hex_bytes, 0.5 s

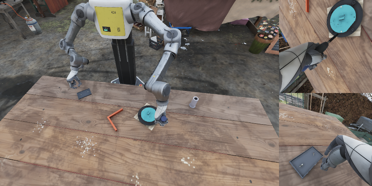R -559 817 736, 19 96 -21, -66 -3 -75, 3, tips 17 37 122, 18 65 124, 7 47 80, -11 44 71. L 164 708 344, 69 64 -34, 72 -64 25, 0, tips 24 -80 122, 25 -83 101, 6 -52 84, -12 -41 79. Base. Camera 870, -2 78 63, 100 2 0

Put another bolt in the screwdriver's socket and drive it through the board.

90D8779626FF963BB3F8A800800800800800800800800800800800800800800800800800800FFF800800800800800800800800800800800800800800800
